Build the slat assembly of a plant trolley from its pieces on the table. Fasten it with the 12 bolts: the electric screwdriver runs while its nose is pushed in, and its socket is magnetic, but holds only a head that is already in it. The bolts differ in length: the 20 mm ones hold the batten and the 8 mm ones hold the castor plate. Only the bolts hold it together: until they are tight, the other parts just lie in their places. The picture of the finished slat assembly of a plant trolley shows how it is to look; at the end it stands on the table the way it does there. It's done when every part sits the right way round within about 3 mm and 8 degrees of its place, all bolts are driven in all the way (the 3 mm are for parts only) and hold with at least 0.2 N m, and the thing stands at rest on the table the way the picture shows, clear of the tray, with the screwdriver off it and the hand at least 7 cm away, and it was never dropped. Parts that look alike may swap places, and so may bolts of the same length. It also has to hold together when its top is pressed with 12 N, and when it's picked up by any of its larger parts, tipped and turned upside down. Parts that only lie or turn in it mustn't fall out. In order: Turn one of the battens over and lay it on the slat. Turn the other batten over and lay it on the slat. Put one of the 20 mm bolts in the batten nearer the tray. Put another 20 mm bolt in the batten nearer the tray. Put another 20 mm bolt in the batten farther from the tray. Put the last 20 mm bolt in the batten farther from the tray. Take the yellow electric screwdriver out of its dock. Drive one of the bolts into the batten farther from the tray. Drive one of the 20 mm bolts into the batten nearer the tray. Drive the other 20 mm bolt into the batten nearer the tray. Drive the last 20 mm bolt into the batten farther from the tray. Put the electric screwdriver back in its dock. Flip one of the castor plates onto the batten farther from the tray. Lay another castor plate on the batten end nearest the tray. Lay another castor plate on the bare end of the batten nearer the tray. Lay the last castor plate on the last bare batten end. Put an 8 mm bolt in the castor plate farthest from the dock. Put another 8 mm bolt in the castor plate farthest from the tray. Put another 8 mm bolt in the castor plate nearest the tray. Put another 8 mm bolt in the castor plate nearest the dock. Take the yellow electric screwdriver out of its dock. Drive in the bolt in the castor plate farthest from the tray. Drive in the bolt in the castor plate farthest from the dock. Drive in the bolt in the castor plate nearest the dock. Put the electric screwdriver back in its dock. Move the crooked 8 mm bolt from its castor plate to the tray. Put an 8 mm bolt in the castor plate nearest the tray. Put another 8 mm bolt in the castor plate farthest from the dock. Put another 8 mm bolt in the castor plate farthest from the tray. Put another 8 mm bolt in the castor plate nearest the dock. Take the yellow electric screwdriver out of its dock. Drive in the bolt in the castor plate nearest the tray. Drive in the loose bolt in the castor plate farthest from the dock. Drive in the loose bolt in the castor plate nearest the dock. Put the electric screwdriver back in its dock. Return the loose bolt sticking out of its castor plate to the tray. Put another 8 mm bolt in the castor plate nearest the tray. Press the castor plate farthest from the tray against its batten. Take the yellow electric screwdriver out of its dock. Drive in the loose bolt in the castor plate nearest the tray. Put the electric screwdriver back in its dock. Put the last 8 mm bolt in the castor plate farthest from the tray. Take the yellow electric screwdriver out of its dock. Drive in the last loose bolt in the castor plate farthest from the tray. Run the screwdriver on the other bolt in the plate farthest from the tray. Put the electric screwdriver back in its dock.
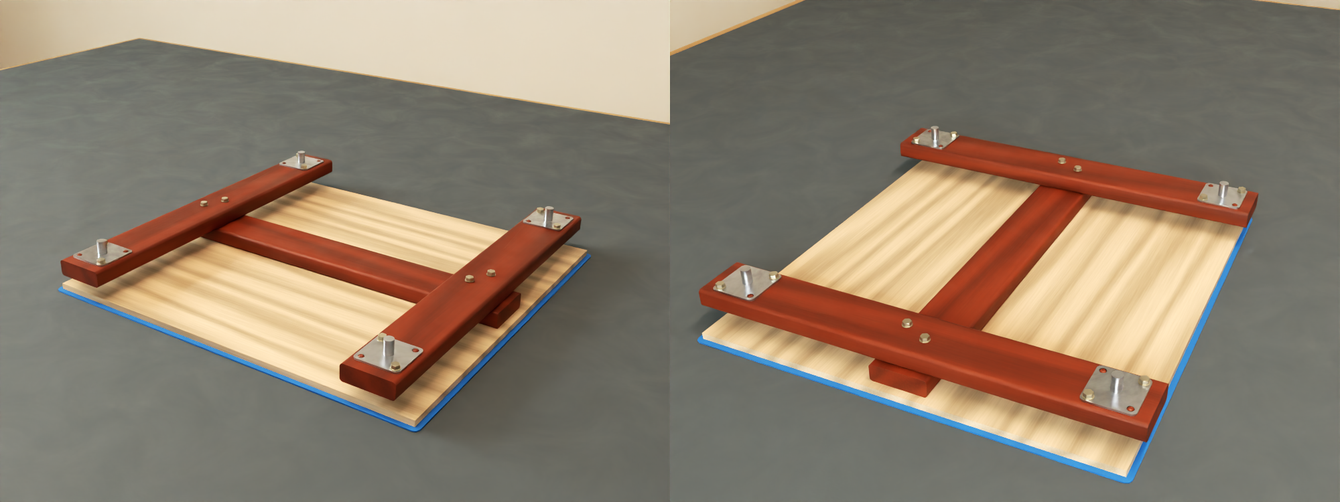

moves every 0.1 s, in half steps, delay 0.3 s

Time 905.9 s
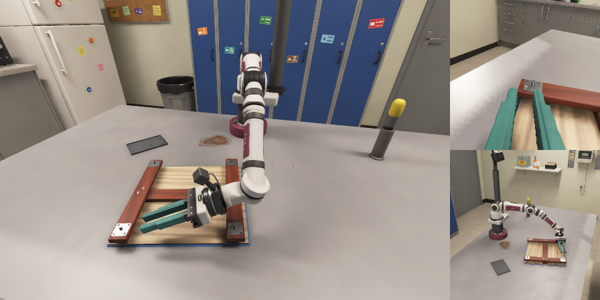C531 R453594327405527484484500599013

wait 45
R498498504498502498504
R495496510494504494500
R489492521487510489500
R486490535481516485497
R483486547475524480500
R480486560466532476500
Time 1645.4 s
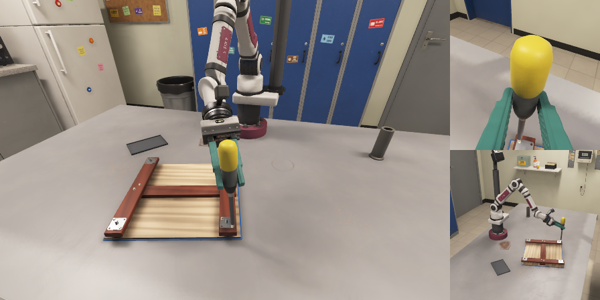C531 R501567326517549414401507484029

R500502502
R500504502
R500504500
R502502500
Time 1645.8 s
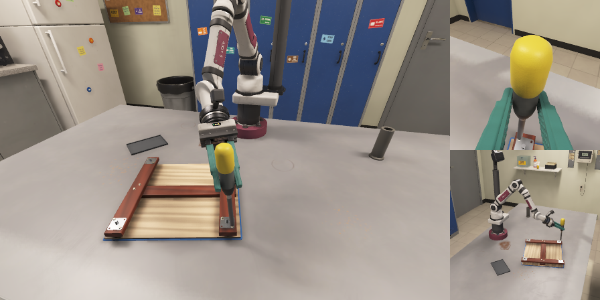C531 R501568326517549414402508484029

hold
R500502502
hold
R502500500
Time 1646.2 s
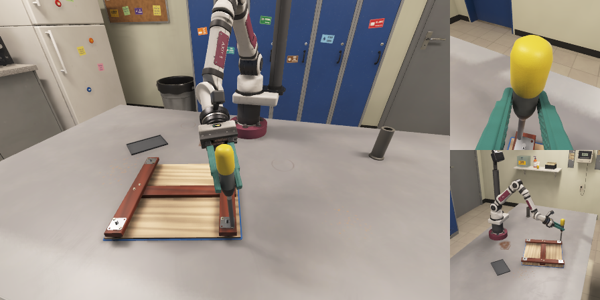C531 R501569326517549414402508484029

hold
R502502500
hold
R502502500
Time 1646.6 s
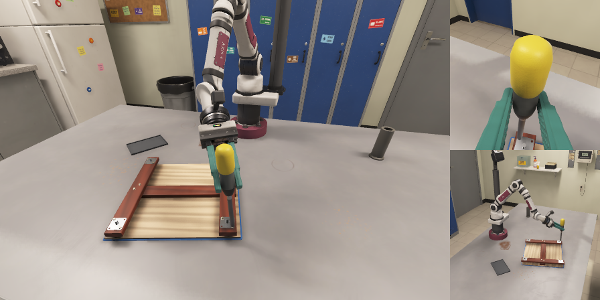C531 R501569326517548414402507484029

R504502500
hold
hold
hold
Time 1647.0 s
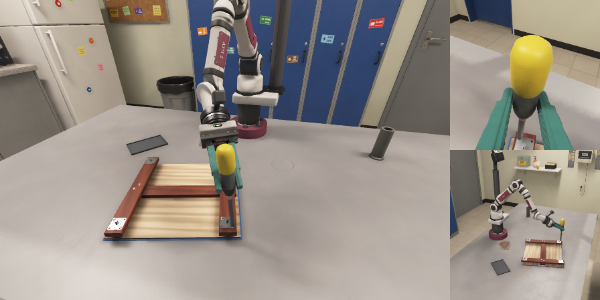C531 R501569326517549414401507484029

hold
hold
hold
hold
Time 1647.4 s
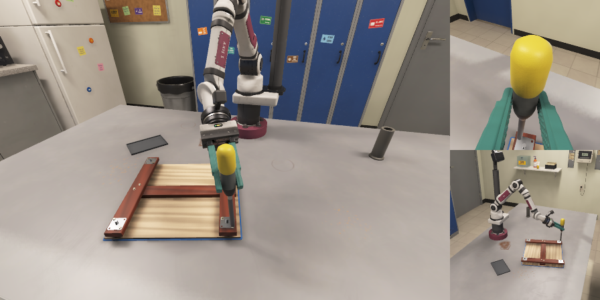C531 R501569326517549414401507484029

hold
hold
hold
hold
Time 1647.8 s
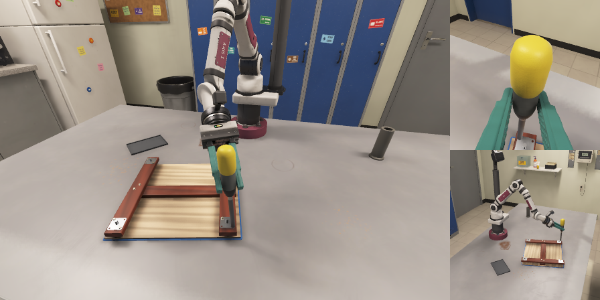C531 R501569326517549414401507484029

hold
hold
hold
hold
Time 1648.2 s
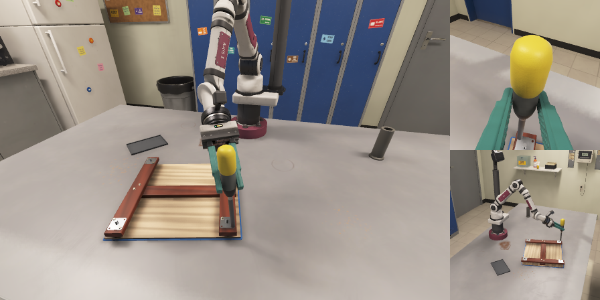C531 R501569326517549414401507484029

hold
hold
hold
hold
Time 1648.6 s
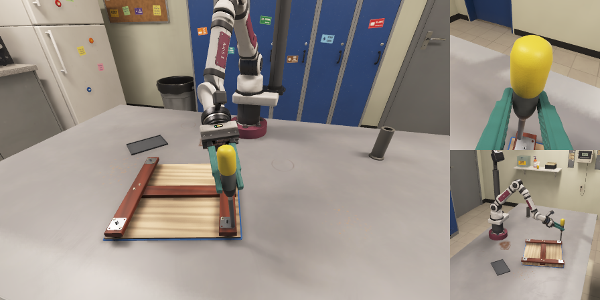C531 R501569326517549414401507484029

hold
hold
hold
hold
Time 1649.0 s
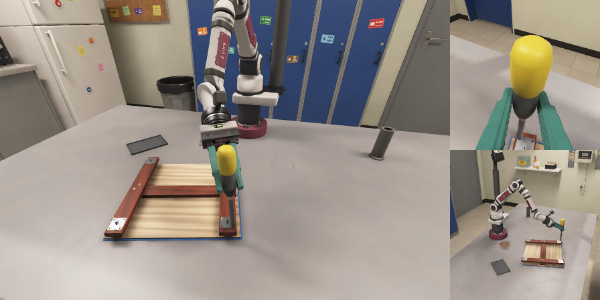C531 R501569326517549414401507484029

hold
hold
hold
hold
